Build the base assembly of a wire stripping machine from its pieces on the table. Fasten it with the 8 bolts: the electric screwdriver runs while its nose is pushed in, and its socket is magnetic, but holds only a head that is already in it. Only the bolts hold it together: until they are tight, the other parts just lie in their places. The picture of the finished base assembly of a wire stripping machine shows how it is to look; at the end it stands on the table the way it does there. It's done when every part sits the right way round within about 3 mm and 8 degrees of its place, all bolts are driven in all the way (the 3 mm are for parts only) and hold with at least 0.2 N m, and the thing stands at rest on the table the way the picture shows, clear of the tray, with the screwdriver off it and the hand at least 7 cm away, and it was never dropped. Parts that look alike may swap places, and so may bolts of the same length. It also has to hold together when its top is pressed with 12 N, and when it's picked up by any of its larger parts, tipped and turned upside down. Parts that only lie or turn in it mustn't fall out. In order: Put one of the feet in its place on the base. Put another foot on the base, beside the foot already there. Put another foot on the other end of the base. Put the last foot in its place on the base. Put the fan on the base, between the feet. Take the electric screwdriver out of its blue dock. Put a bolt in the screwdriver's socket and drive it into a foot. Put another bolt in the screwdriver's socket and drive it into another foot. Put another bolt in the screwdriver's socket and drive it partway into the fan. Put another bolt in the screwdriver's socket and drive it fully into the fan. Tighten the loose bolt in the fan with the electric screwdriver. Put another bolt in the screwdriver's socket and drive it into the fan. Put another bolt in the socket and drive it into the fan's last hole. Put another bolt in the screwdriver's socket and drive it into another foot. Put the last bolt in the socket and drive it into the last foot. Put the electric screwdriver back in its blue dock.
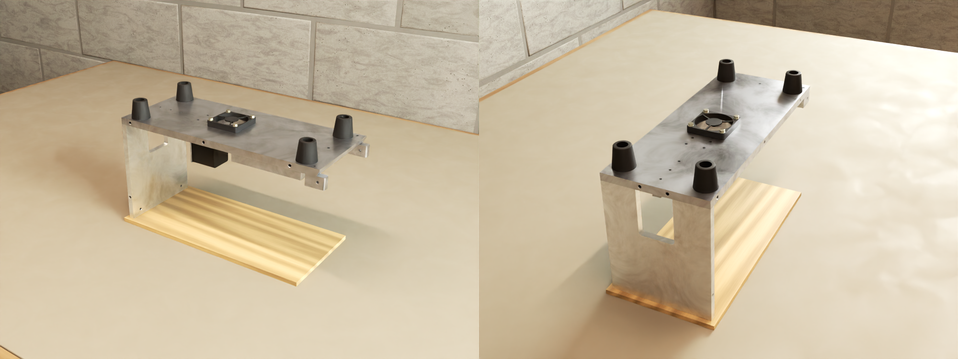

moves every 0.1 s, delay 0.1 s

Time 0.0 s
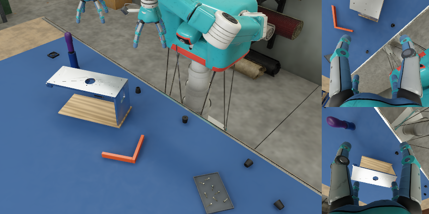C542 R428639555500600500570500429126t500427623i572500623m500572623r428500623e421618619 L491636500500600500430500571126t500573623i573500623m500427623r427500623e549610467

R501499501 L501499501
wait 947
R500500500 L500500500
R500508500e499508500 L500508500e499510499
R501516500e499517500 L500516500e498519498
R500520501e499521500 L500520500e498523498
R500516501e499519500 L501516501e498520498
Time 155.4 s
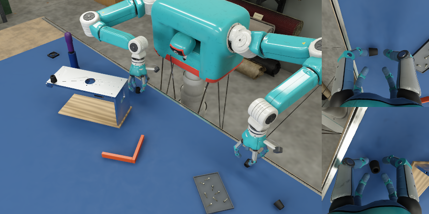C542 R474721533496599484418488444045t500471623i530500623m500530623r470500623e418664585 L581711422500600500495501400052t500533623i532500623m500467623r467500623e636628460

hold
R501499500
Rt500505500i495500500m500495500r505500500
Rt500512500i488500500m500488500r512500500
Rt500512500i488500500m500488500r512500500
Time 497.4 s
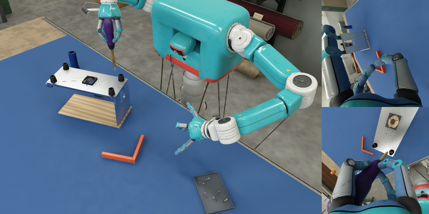C542 R450636501498592462577526559024t500478621i517500618m500516618r480500620e425616582 L522698440440559554576564514007t500510611i596500609m500490611r406500611e617652445

R456490519500517501500i474490482m503485491r527489482 L519501469477513496500
R457492518499517501500i474490482m503485491r527489482 L518501469478514495500
R457494519499518501500i474490482m503485491r527489482 L517502470478515494500
R456496520499518501500i474490482m503485492r527489483 L517504470479516494500
R456499520499517501500i474490482m503485492r527489483 L518505471480517493500
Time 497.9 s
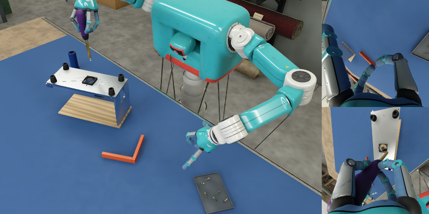C542 R424633511484592464592527529024t500478621i517500618m500516618r480500620e420616594 L532701422459583537578553467007t500510611i597500608m500490611r404500609e613649443

R457503519498517501500i474490482m503485491r527489482 L517505471481517492500
R459507519498516501500i474490482m503485491r527489482 L517505470482518492500
R465511517498514501500i474490482m503485491r527489482 L516506470483518491500
R472513514498511501500i474490482m503485491r527489482 L516508471484519490500
R480515511498508501500i474490482m503485491r527489482 L515511472485518490500
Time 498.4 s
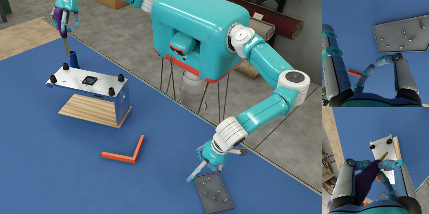C542 R403639521473590467596529502024t500478621i517500618m500516618r480500620e416620605 L541706404483597517565524428007t500510611i597500608m500490611r404500608e606648441

R486517508499505501500i474490482m503485491r527489482 L515514475487516490500
R493514505i474490482m503485491r527489482 L513515480489513492500
R498511502500501500500i474490482m503485491r527489482 L510514484492511494500
R500506501i474490482m503485491r527489482 L507510489495507495500
R501503501i474490482m503485491r527489482 L504507494497503497500
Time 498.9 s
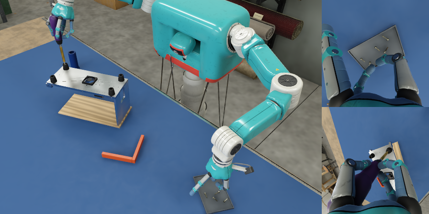C542 R399647523471590468595530497024t500478621i517500618m500516618r480500620e414624608 L548714393500600501548501412007t500510611i597500608m500490611r404500608e602651440

R501500501i474490482m503485491r527489482 L502503498
Ri474490482m503485491r527489482 L502500499
Ri474490482m503485491r527489482 L501499500
Ri474490482m503485491r527489482
Ri474490482m503485491r527489482 L500498501500501500500
Ri474490482m503485491r527489482 L501498501
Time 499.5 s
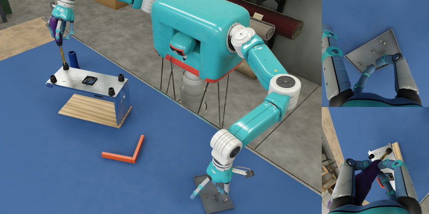C542 R398648523471590468595530497024t500478621i517500618m500516618r480500620e414624609 L548715392500600500547500412007t500510611i597500608m500490611r404500608e601651440

Ri474490482m503485491r527489482
Ri474490482m503485491r527489482
Ri474490482m503485491r527489482
Ri474490482m503485491r527489482
Ri474490482m503485491r527489482
Ri474490482m503485491r527489482
Ri474490482m503485491r527489482
Ri474490482m503485491r527489482
Ri474490482m503485491r527489482
